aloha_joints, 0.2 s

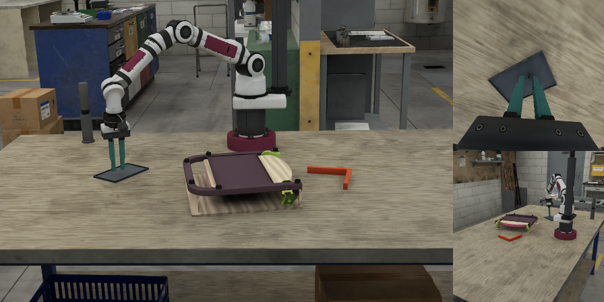R joints 51 58 69 -23 63 92, 303 -404 33, -8 -3 -100, 40 -92 0, 16. Camera 2108 45 635, -95 -6 -29, -5 100 -3
[0.888, 1.018, 1.210, -0.402, 1.101, 1.607, 0.20]

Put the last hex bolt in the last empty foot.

[0.875, 1.015, 1.200, -0.406, 1.118, 1.613, 0.16]
